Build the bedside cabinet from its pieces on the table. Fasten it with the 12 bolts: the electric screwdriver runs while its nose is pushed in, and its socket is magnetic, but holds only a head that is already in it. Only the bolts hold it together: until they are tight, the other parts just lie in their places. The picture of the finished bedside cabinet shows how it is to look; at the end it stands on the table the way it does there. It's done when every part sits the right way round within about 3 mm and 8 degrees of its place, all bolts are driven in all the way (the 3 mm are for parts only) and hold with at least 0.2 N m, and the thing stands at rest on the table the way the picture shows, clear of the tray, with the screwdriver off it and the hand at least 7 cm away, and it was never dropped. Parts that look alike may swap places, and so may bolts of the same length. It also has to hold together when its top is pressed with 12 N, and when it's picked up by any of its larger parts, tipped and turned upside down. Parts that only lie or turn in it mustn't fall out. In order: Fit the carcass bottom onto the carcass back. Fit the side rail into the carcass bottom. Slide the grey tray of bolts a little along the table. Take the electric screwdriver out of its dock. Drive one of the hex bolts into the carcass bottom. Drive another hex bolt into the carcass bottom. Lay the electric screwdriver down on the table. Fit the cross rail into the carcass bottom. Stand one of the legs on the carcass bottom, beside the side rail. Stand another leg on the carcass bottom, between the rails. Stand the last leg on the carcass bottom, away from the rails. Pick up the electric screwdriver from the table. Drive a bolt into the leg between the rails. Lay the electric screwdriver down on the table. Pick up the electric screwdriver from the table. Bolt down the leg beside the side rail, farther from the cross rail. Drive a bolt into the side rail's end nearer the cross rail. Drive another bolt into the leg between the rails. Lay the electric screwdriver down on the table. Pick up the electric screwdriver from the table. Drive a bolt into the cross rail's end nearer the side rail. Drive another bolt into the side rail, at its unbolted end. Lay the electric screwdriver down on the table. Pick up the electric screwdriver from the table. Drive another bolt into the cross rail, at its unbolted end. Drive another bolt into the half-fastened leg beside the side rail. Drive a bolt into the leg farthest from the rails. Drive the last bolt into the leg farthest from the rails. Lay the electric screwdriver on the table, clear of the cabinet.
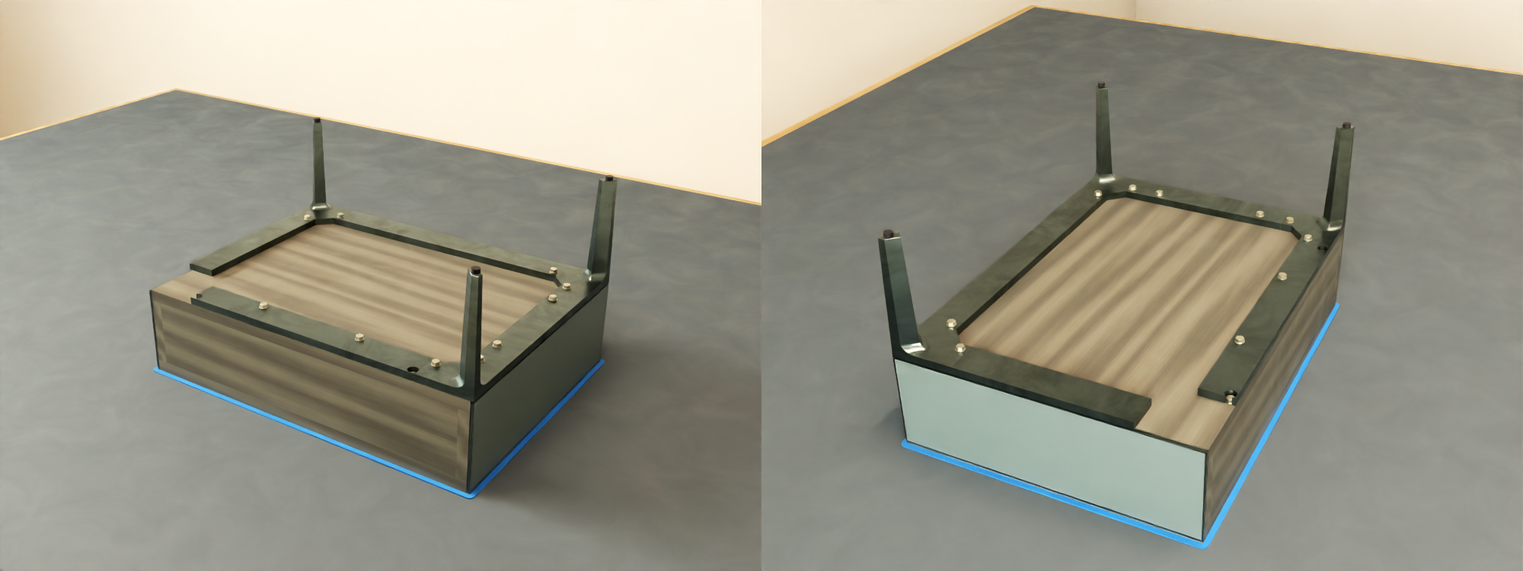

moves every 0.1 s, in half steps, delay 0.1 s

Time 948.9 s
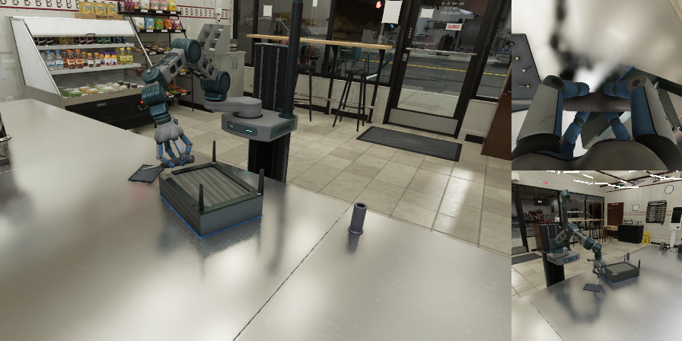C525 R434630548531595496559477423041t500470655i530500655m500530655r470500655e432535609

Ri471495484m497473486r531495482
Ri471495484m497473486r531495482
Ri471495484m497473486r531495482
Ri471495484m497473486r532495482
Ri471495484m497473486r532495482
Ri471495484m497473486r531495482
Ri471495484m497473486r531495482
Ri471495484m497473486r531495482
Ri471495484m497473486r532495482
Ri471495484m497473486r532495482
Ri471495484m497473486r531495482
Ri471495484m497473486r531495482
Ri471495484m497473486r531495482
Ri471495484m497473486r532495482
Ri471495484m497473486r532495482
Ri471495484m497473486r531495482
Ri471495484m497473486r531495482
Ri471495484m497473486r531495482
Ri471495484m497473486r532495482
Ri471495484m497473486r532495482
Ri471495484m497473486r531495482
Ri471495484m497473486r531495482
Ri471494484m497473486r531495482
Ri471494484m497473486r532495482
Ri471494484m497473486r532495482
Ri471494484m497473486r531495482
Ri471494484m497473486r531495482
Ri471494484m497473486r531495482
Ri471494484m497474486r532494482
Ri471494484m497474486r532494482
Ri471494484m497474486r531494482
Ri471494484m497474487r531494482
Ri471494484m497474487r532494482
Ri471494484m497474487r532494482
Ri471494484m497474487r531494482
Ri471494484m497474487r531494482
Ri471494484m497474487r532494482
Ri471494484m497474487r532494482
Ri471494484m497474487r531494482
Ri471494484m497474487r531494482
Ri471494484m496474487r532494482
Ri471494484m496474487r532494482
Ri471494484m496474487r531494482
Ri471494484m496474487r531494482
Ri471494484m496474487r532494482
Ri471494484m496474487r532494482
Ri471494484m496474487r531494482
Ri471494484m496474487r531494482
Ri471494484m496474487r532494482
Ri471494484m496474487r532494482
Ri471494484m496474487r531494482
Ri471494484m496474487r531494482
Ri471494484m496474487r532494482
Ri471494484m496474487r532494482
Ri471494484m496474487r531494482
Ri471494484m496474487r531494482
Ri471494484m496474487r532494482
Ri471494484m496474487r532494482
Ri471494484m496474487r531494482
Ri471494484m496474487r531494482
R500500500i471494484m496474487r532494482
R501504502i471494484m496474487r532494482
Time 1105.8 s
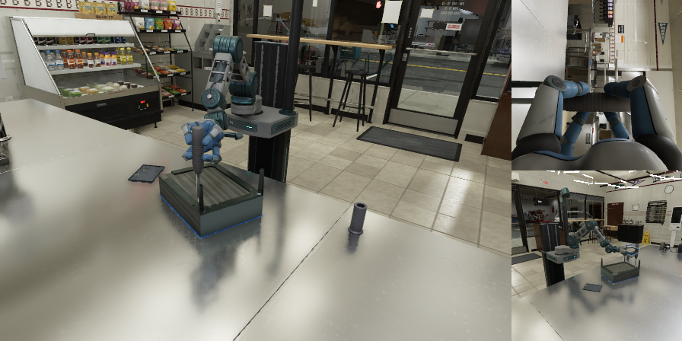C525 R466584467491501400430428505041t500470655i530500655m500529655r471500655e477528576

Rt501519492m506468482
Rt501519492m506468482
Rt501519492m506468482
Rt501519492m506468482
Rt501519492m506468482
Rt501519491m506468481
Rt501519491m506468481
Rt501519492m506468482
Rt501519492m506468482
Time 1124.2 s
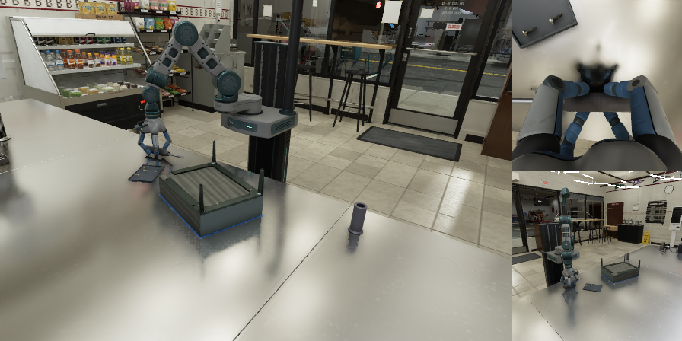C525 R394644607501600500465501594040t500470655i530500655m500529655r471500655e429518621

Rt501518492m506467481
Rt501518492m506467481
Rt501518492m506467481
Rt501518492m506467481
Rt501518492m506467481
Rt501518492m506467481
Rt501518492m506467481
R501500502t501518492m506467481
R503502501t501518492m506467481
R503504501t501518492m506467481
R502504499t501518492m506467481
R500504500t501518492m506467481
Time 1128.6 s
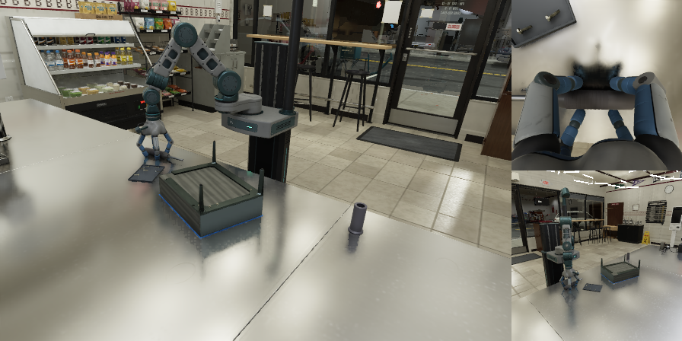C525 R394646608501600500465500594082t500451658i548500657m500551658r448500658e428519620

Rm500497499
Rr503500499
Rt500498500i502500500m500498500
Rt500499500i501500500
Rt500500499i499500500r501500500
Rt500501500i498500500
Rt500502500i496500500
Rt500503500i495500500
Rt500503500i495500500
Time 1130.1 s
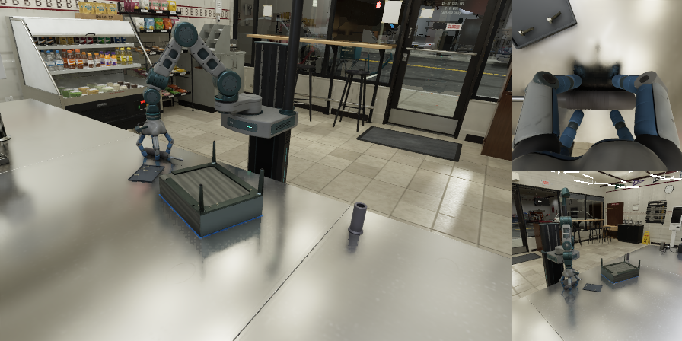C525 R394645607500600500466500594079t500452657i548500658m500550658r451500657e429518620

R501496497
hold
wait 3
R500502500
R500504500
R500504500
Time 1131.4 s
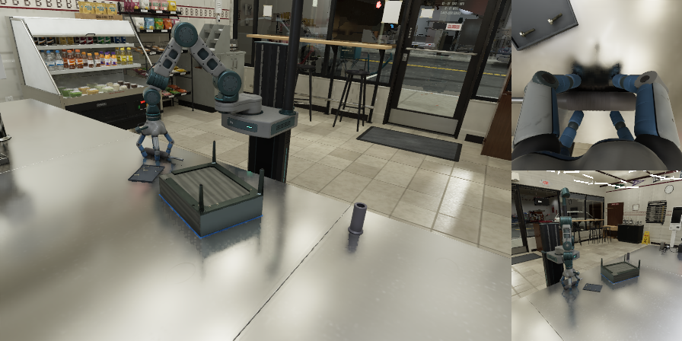C525 R394646607500600500466500594080t500451658i549500658m500550658r451500657e429519620

R500500500
Ri501500500
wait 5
R497498499
R497496499
R497496499503502501500
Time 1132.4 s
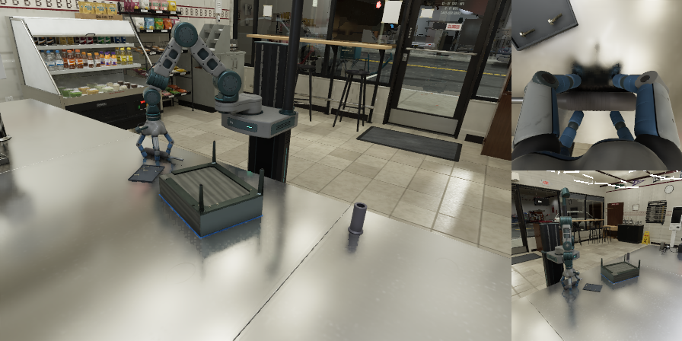C525 R394646607500600500466500594080t500451658i549500658m500550658r451500657e429519620

hold
R500500500500500500500
hold
hold
Rt500509500i492500500m500492500r508500500
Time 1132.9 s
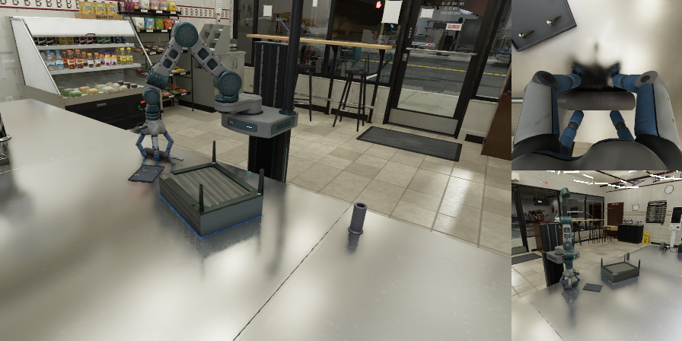C525 R394645607500600501466499594080t500451658i549500658m500550658r451500657e429519619

R499500498t500502500i497500500m500497500r503500500
Rt500510498i484500497m500485497r515500497
Rt500519494i470500490m500470490r529500491
Rt500528489i459500481m500459481r541500482
Rt500522492i469500485m500468485r532500485
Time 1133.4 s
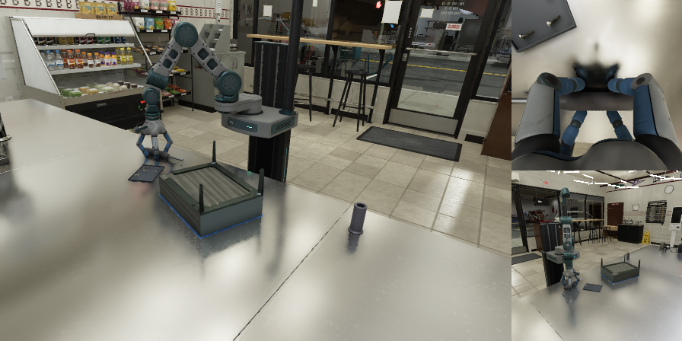C525 R394646607500600501466499594047t500466655i532500655m500533655r468500654e429519619

Rt500518493i470500485m500469485
hold
Ri470500485r529500485
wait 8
Ri470501485r529501485
Ri470501485m500469484r529501485
Ri470501485r529501485
Ri470501485r529501485
Ri470501485r529501485
Ri470501485r529501485
Ri470501485r529501485
Ri470501485m501469484r529501485
Ri470501485m501469484r529501485
Ri470501485m501469484r529501485
Ri470501485m501469484r529501485
Ri470501485m501469484r529501485
Ri470501485m501469484r529501485
Rt500517494i470501485m501469484r529501485
Ri470501485m501469484r529501485
Ri470501485m501469484r529501485
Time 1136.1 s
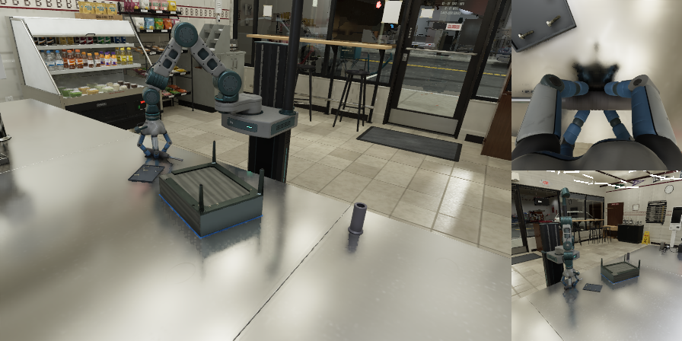C525 R394646607500600501466499594045t500468654i531500654m500532655r469500654e429519619

Rt500517493i470501484m501469484r529501485
Ri470502484m501469484r529502485
Ri470502484m501469483r529502485
Ri470502484m501469483r529502485
Ri470502484m501469483r529502485
R500494500i470502484m501469484r529502485
R502486499500498500500i470502484m501469484r529502485
R504478494500490500500i470502484m501469483r529502485
R505472488499482498500i470502484m501469483r529502485
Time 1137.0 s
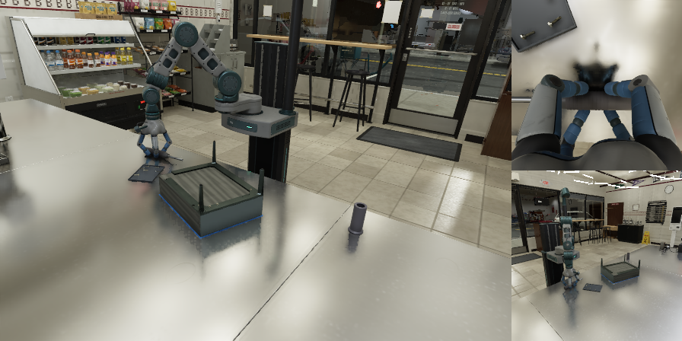C525 R394644606500600501465499594045t500468655i531500654m500532655r469500654e431517620

R508472485498470496500i470502484m501469483r529502485
R511476481500462496500i470502484m501469483r529502485
R514482475499454494500i470502484m501469483r529502485
R515490468497446495500i470502484m501469483r529502485
R515494468497444495500i470502484m501469483r529502485
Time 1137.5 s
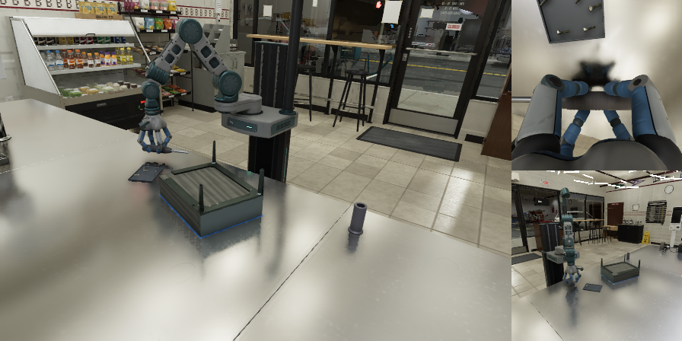C525 R396638602503600501440501580045t500468655i531500654m500532655r469500654e434515619

R518492469496444493500i470502484m501469483r529502485
R520492468495444494500i470502484m501469483r529502485
R517492467495444494500i470502484m501469483r529502485
R517492467495444494500i470502484m502469483r529502485
R518492469495444494500i470502484m502469483r529502485
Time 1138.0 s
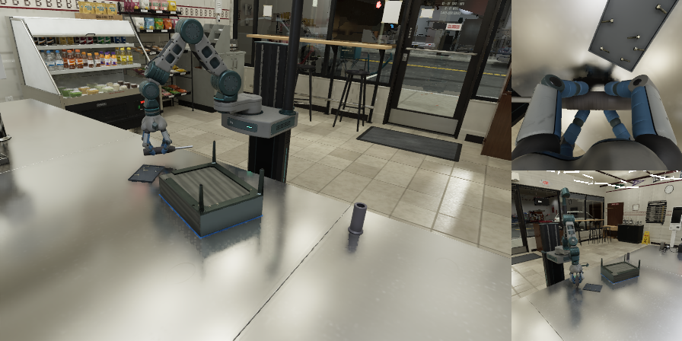C525 R401637592508600500406508533045t500468655i531500654m500532655r469500654e434515615

R517492471493444495500i470502484m502469483r529502485
R516492470493444495500i470502484m502469483r529502485
R518490469493444495500i470503484m502469483r529503485
R520490468493444495500i470503484m502469483r529503485
R519490466490444494500i470503484m502469483r529503485
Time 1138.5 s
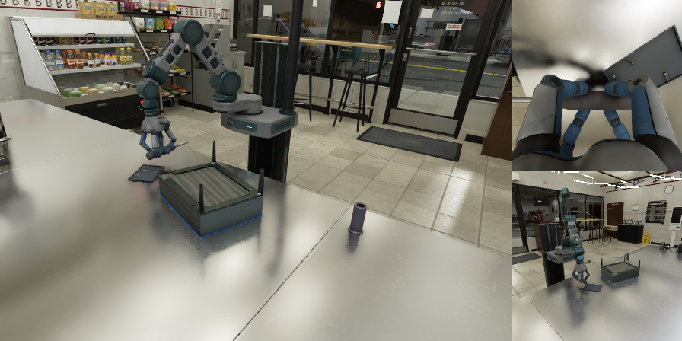C525 R406635584513599499402513485045t500468655i531500654m500532655r469500654e435516613

R521492465490446494500i470503484m502469483r529503485
R521492465488446495500i470503484m502469483r529503485
R522492464488444495500i470503484m502469483r529503485
R522494467488444495500t500516493i470503484m502469483r529503485
R522494467489444496500i469503484m502469483r529503485
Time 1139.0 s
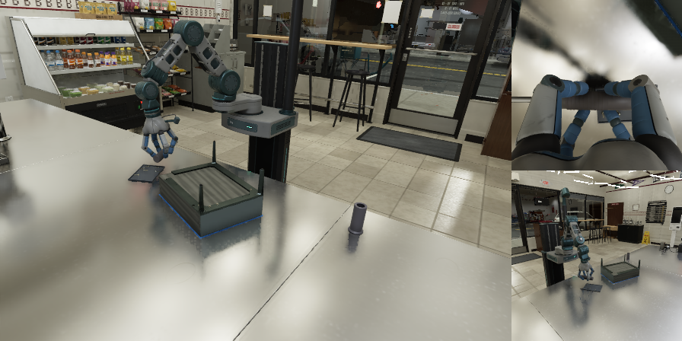C525 R412633574519598498427513433045t500468655i531500654m500532655r469500654e435517610

R524490468487446495500i469503484m502469483r529503485
R525488470487446495500i469503484m502469483r529503485
R523490471487446495500i470503484m502469483r529503485
R524494468487446495500i470503484m502469483r529503485
R524494468487446495500i469503484m502469483r529503485
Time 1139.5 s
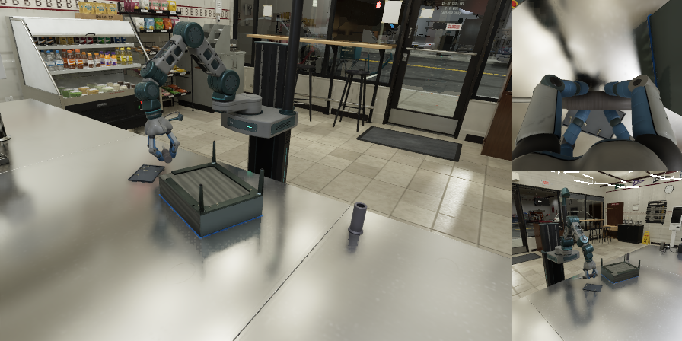C525 R417631566524597497466506406045t500468654i531500654m500532655r469500654e435518608

R524492468485446496500i469503484m502469483r529503485
R524490468484446495500t500516494i469503484m502469483r529503485
R524490468484446495500i469503484m502469483r529503485
R523490466482446495500i469503484m502469483r529503485
R524490468482446495500i469503484m502469483r529503485
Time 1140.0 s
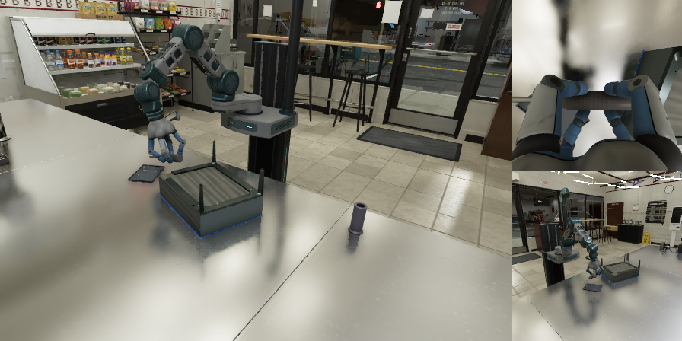C525 R424630557530595497516492402045t500468655i531500654m500531655r469500654e435521604

R523492471483452497500i469503484m502469483r529503486
R522498476486458498500i469503484m502469483r529503486
R518504482487468497500i469503484m502469483r529503485
R513506485490476498500i469503484m502469483r529503485
R507506492496486500500i469503484m502469483r529503485
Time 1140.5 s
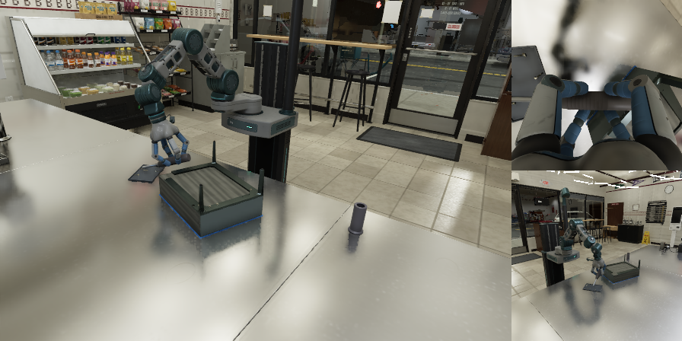C525 R430629550534594497554478419045t500468655i531500654m500531655r469500655e435524600

R505504497i469503484m502469483r529503485
R503502501498500501500i469503484m502469483r529503485
Ri469503484m502468483r529503485
R498496501500500500500i469503484m502468483r529503485
Ri469503484m502468483r529503485
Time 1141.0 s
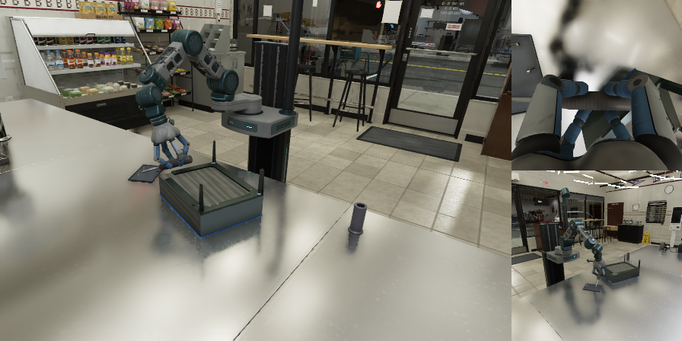C525 R431631549534594496560475423045t500468655i531500654m500531655r469500655e435525599

Ri469503484m502469483r529503485
R500498500i469503484m502469483r529503485
Ri469503484m502468483r529503485
Ri469503484m502468483r529503485
Ri469503484m502468483r529503485
Ri469503484m502468483r529503485
Ri469503484m502468483r529503485
Ri469503484m502468483r529503485
Ri469503484m502468483r529503485
Ri469503484m502468483r529503485
Ri469503484m502468483r528503485
Ri469503484m502468483r528503485
Rt500515494i469503484m502468483r528503485
Ri469503483m502468482r529503485
Ri469503483m503468482r528503485
Ri469503483m503468482r528503485
Ri469503483m503468482r528503485
Ri469503483m503468482r528503485
R494504501i469503483m503468482r528503485
R484514504500498500500i469503483m503468482r528503485
R480516505i469503483m503468482r528503485
R489508505i469503483m503468482r528504485
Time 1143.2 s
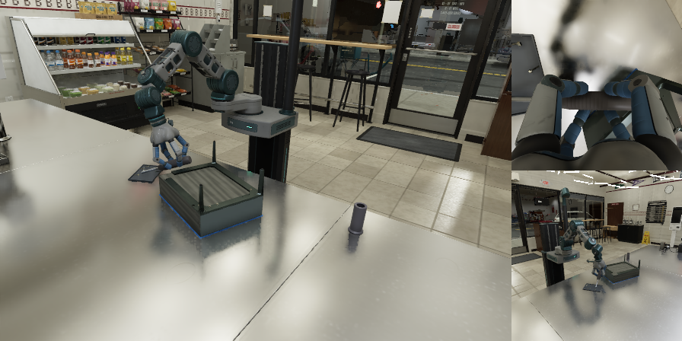C525 R430632549534594497560476424045t500468655i531500654m500531655r469500655e434527599

Ri469503483m503468482r528504485
R500498500499500503500i469503483m503468482r528504485
R500498500i469503483m503468482r528504485
Ri469504483m503468482r528504485
Ri469504483m503468482r528504485
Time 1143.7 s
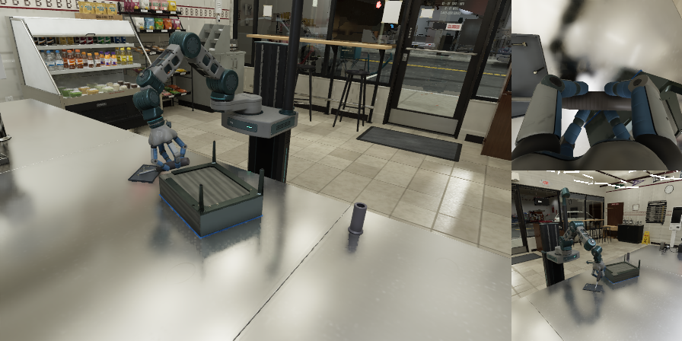C525 R429633549534594497560476424045t500468655i531500654m500531655r469500655e433527599

Ri469504483m503468482r528504485
Ri469504483m503468482r528504485
Ri469504483m503468482r528504485
Ri469504483m503468482r528504485
Ri469504483m503468482r528504485
R500500500i469504483m503468482r528504485
R500508500i469504483m503468482r528504485
R502512499i469504483m503468482r528504485
Ri469504483m503468482r528504485
R500500500i468504483m503468482r528504485
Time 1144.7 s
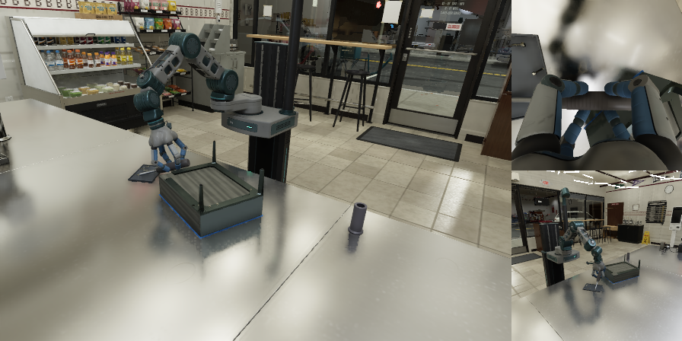C525 R429635549534594497560476424044t500468655i531500654m500531655r469500654e433528599

Ri468504483m503468482r528504485
R500500500i468504483m503468482r528504485
Ri468504483m503468482r528504485
Ri468504483m503468482r528504485
Ri468504483m503468482r528504485
Ri468504483m503468482r528504485
Ri468504483m503468482r528504485
Ri468504483m503468482r528504485
Ri468504483m503467482r528504485
Ri468504483m503467482r528504485
Ri469504483m503467482r528504485
Rt500514495i469504483m503467482r528504485
Ri469504483m503467482r528504485
Ri469504483m503467482r528504485
Ri469504483m503467481r528504485
Ri469504483m503467481r528504485
Ri469504483m503467481r528504485
R498496501i469504483m503467481r528504485
R496496502i469504483m503467481r527504485
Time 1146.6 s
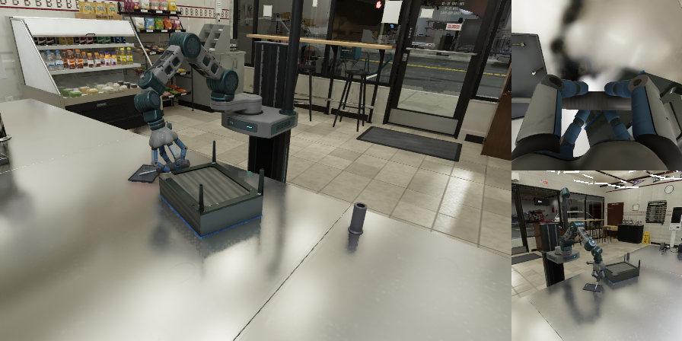C525 R429635549533594497561476424044t500468655i531500655m500531655r470500654e433528598

R495498503i469504484m503467482r527504486
R496500500i470504484m503467482r527504486
R496502500501500502500i469504484m504467482r527504486
R496502500i469504483m504467482r527504486
R496494500498500496500i469504483m504467481r527504485
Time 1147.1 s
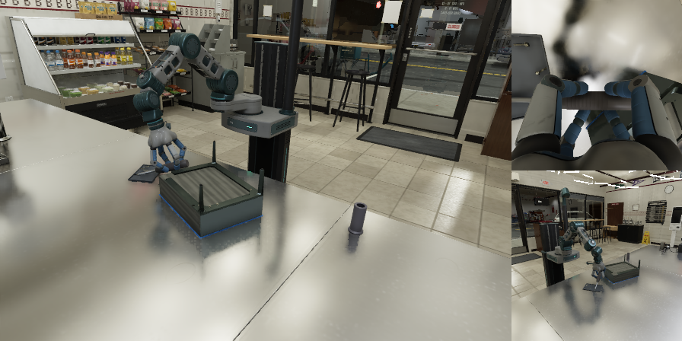C525 R427635549532595497561477424044t500468655i531500655m500531655r470500654e433528598

R494490501499500494500i469504483m504467481r527504485
Ri469504484m504467482r527504486
Ri470504484m504467482r527504486
Ri469504484m504467482r527504486
Ri469504484m504467482r527504486
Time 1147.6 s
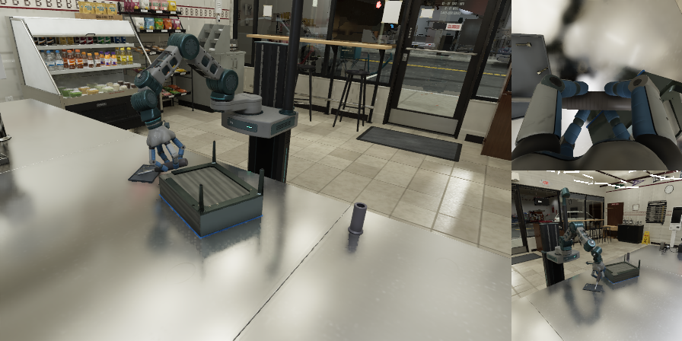C525 R427634549535594497560475424044t500467655i531500655m500531655r470500654e432529599

Ri469504484m504467482r527504486
Ri469504484m504467482r527504486
R500498500499500498500i469504484m504467482r527504486
Ri469504484m504467482r527504486
Ri469504483m504467481r527504486
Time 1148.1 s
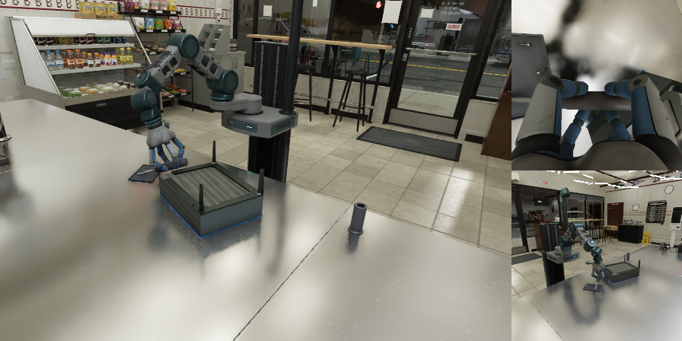C525 R427634549535594497560475424044t500467655i531500655m500531655r470500654e431529599

Ri469504483m504467481r527504486
Ri469504484m504467482r527504486
Ri469504484m504467482r527504486
Ri469504483m504467481r527504486
Ri469504483m504467481r527504486
Ri469504483m504467481r527504486
R497500499i469504484m504467482r527504486
Ri469504484m504467482r527504486
R497498499i468504482m504467481r527504486
Ri468504482m504467481r527504486
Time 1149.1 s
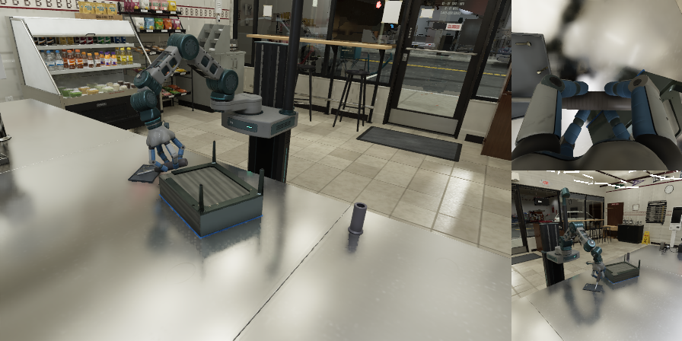C525 R427634549535594497560475424044t500467655i531500655m500531655r470500654e431529599

Ri468504483m504467482r527504486
Ri469504483m504468482r527504486
Ri469504483m504467482r527504486
Ri468504483m504467481r527504486
Ri468504483m504467481r527504486
Ri468504483m504467481r527504486
Ri469504483m504467482r527504486
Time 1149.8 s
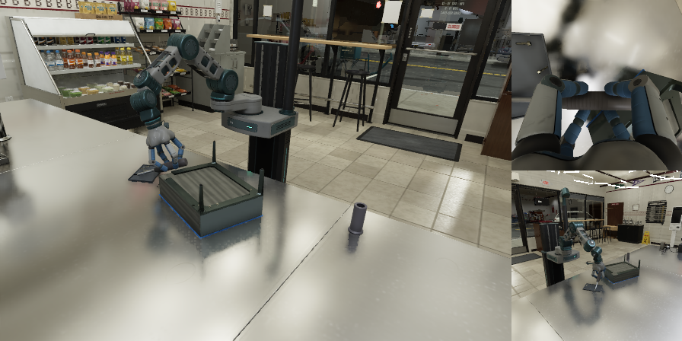C525 R426634549535594497560475424044t500467655i531500655m500531655r470500654e431529599

Ri469504483m504467482r527504486
Ri468504483m504467481r527504486
Ri468504483m504467481r527504486
Ri468504483m504467481r526504486
Ri469504483m504467481r526504486
Ri469504483m504467482r526504486
Ri468504483m504467482r526504486
R499500503500498500500i468504482m505467481r526504486
R500500504500496500500i468504483m505467481r526504486
R499500503504496500500i469504483m505467481r526504486
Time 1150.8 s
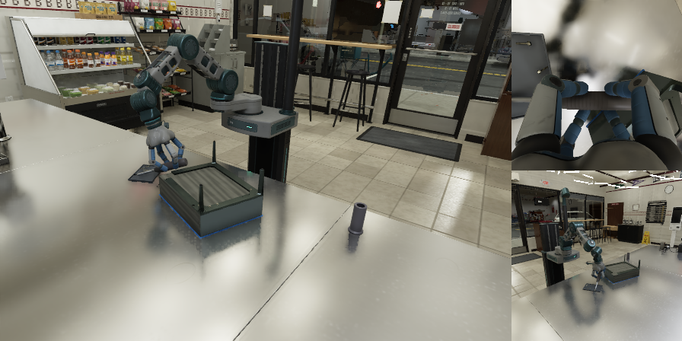C525 R427634549535594497560475424044t500468655i531500655m500531655r470500654e431529599

R500498500511494499500i469504483m505467481r526504486
R499498498515494499500i469504483m505467481r526504486
R499498498517494498500i469504483m505467481r526504486
R500500500517494498500i470504483m505467481r526504486
R499502498515494499500i470504484m505468482r526504486
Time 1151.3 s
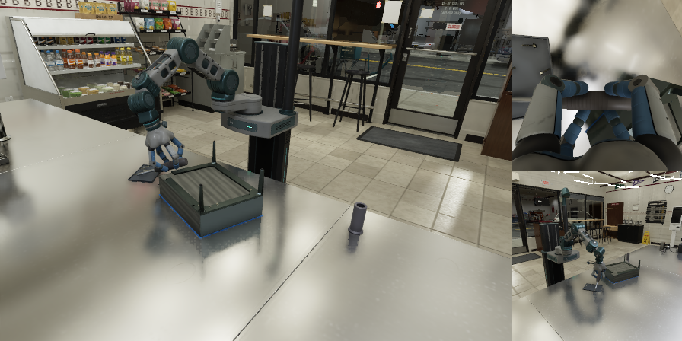C525 R427634550536593510564483425044t500467655i531500655m500531654r470500654e432535594

R499500498511496499500i469504483m505467481r526504486
Ri468504482m505467481r526504486
Ri468504483m505468482r526504487
Ri469504483m505468482r526505486
Ri470504483m505468481r526505486
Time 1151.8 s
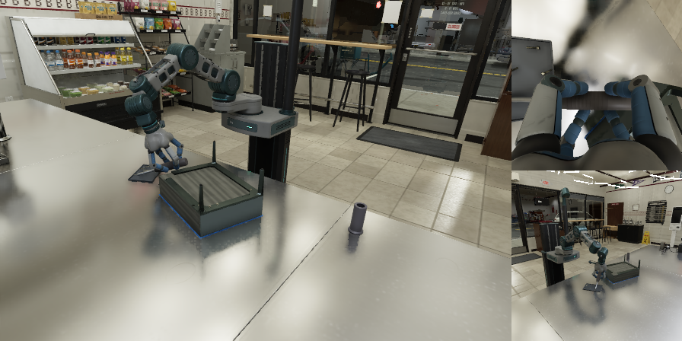C525 R427634550536592516566487426044t500468655i531500655m500531654r470500654e432537592

Ri469504483m505467481r526505486
Rt501513495i468504482m505467481r526505486
Ri469504483m505468482r526505487
Ri470504484m505468482r526505487
Ri469504484m505468482r526505487
Ri469504483m505467481r526505486
Ri469504483m505467481r526505486
Ri469504483m505468482r526505487
R499498503i469504484m505468482r526505487
Rt501513495i469504483m505468482r526505487
R497498504496502500500t501513495i470504484m505467481r526505487
R497500504487506500500i469504484m505467482r526505487
R499498503480508501500t501513495i469504483m505467481r526505486
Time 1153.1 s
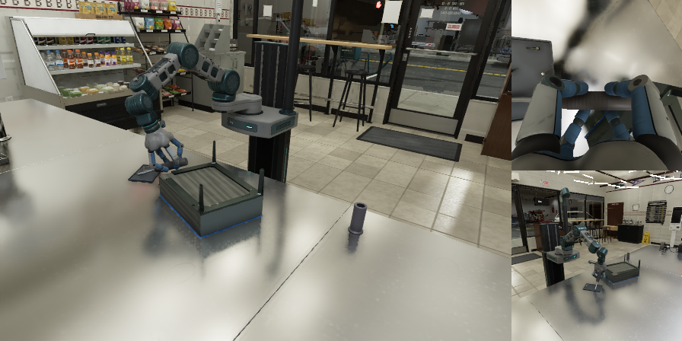C525 R427634550536592514566486426044t500467655i531500655m500531654r470500654e432536592

R499498503479508502500t501513495i468504483m505467481r525505487
R498498501480508501500t501513495i469504483m505468482r525505487
R498498501480506501500t501513495i469504483m505468482r525505487
R498498501485504501500t501513495i469504483m505468482r525505487
R500498500493502499500t501513495i469504483m505468482r525505487
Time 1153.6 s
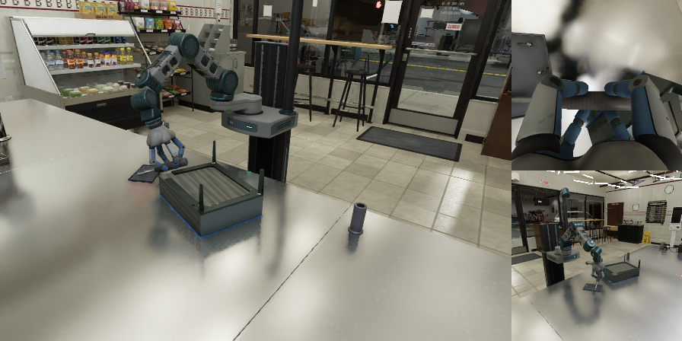C525 R427634550534594495561473425044t500467655i531500655m500531654r470500654e431528600

Rt501513495i469504483m505468482r525505487
Rt501513495i469504483m505468482r525505487
Rt501513495i469504483m505468482r525505487
Rt501513495i469505483m505468482r525505487
Rt501513495i469505483m506468482r525505487
Rt501513495i469505483m506468482r525505487
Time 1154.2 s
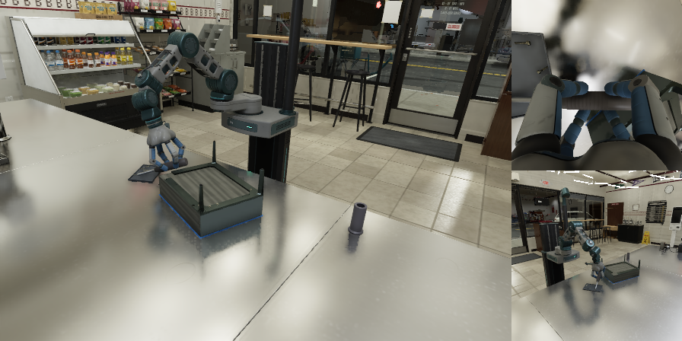C525 R427634550535594493560472425044t500467655i531500655m500531654r470500654e431527601

Rt501513495i469505483m506468482r525505487
Rt501513495i469505483m506468482r525505487
Rt501513495i469505483m506468482r525505487
Rt501513495i469505483m506468482r525505487
Rt501513495i469505483m506468482r525505487
R500500500491506500500t501513495i469505483m506468482r525505487
R500500500485510501500t501513495i469505483m506468482r525505487
R499498503480510501500t501513495i469505483m506467481r525505487
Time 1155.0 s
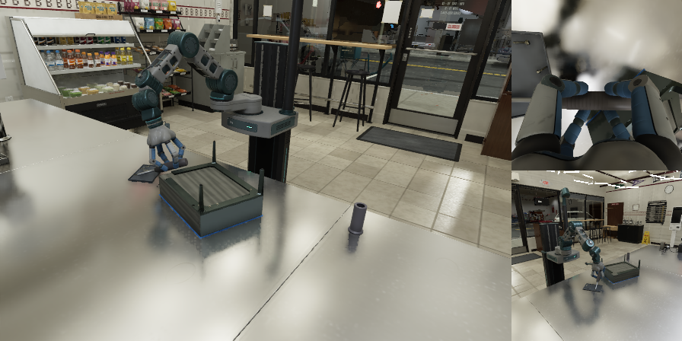C525 R427635549534593488559469425044t500468655i531500655m500531654r470500654e431526603

R499498503480508501500t501513495i470505483m506467481r525505487
R500498504480508501500t501513496i470505484m506468482r525505488
R500500504480508501500t501513495i470505483m506468482r525505487
R499500503487506500500i470505484m506468482r525505488
Rt501513495i470505483m506468481r525505487
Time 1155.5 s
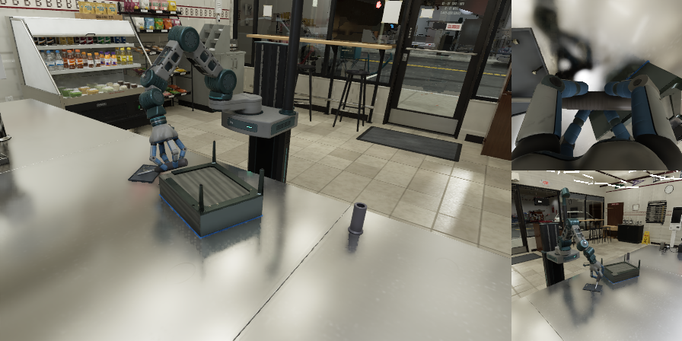C525 R427634550531591471554458427044t500467655i531500655m500531654r470500654e430522608

R500498500t501513495i469505483m506467481r525505487
Rt501513495i469505483m506467481r525505487
Rt501513495i469505483m506469482r525505487
Ri469505484m506469483r525505488
Rt501513495i469505483m506468482r525505487
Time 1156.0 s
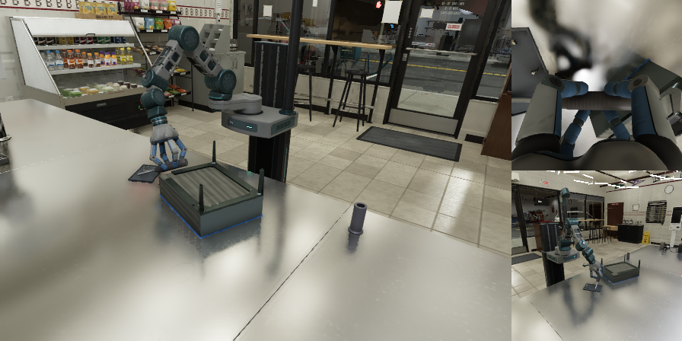C525 R427634550531590469553457427044t500467655i531500655m500531654r470500654e430522609

Ri469505484m506468482r525505488
Rt501513495i469505483m506468482r525505487
Rt501513495i469505483m506468482r525505487
Rt501513495i469505483m506469482r524505487
Rt501513496i469505484m506469483r524505488
R501500502496502500500t501513495i469505483m506468482r524505487
R501500502488504499500t501513495i469505483m506468482r524505487
R500498504482508500500i469505484m506468482r524505488
R500498504480508501500t501513496i469505484m506469483r524505488
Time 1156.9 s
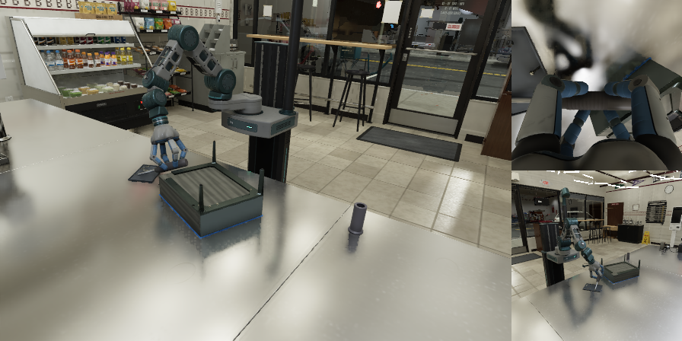C525 R427634550529587461551451429044t500468655i531500655m500531654r470500654e429521611

R500500504480508501500t501513495i469505483m506469483r524505488
R502500504480508501500t501513495i469505483m506469483r524505488
R500500504483506502500t501513495i469505483m506468482r524505488
Rt501513495i469505483m506468482r524505488
Rt501513495i469505483m507469483r524505488
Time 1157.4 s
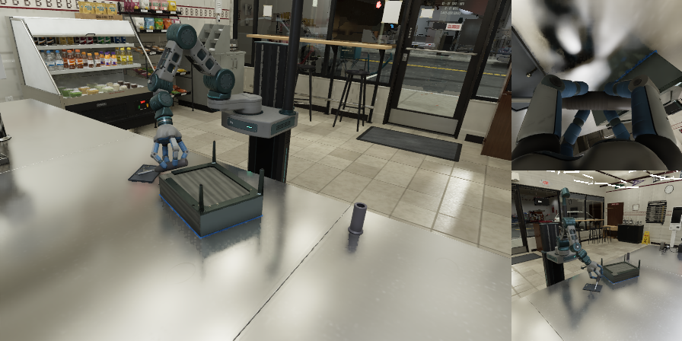C525 R427635550525581447549442435044t500467655i531500655m500531654r470500654e427521614

Rt501513495i469505483m507469483r524505488
R500498500499500498500t501513495i469505483m507469482r524505488
Rt501513495i469505483m507469482r524505488
Rt501513495i469505483m507469482r524505488
Rt501513495i469505483m507469483r524505488
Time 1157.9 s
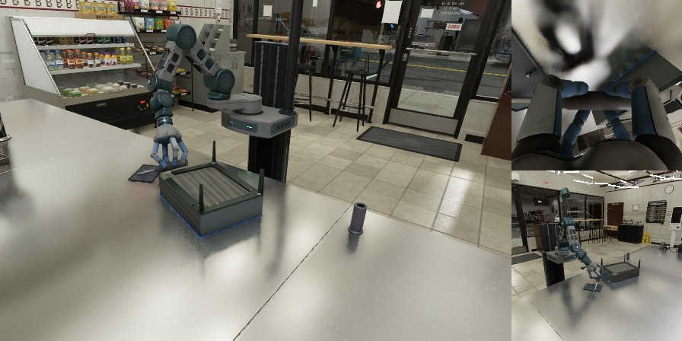C525 R427634550525581447549442435044t500467655i531500655m500531654r470500654e427521614

Rt501513495i469505483m507469483r524505488
Rt501513495i469505483m507469483r524505488
Rt501513495i469505483m507469483r524505488
Rt501513495i469505483m507469483r524505488
Rt501513495i469505483m507469483r523505488
Rt501513495i469505483m507469483r523505488
Rt501513495i469505483m507469483r523505488
R501500502497502499500t501513495i469505483m507470483r523505488
R501500502489506501500t501513495i469505483m507470483r523505488
R501498502482508500500t501513495i469505483m507469482r523505488
R502498504480508501500t501513495i469505483m507469483r523505489
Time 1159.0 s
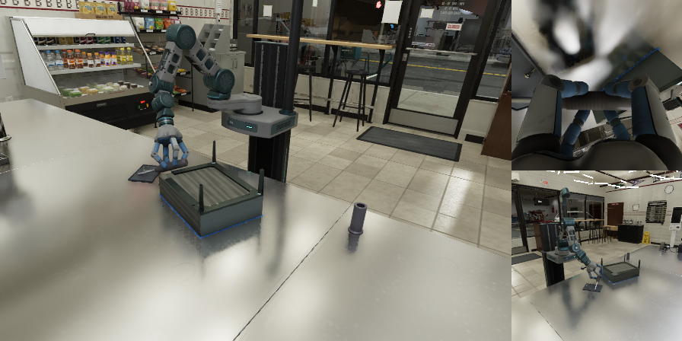C525 R427635550523578442547439436044t500467655i531500655m500531654r470500654e426521615

R500500504480508501500t501513495i469505483m507470483r523505489
R502500504479508502500t501513495i469505483m507470484r523505489
R499500503482506500500t501513495i469505483m507470484r523505489
Rt501513495i469505483m507470484r523505489
Rt501513495i469505483m507470483r523505489
